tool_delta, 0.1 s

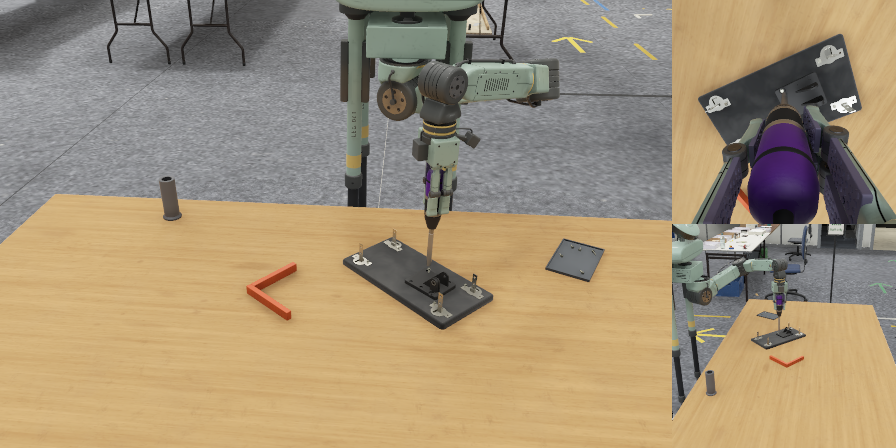R 192 592 1126, 0 100 0, 27 0 -96, 36. Base. Camera 788, 0 50 87, 100 1 0

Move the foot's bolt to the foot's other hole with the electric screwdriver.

R500500498500500500484 B500500500
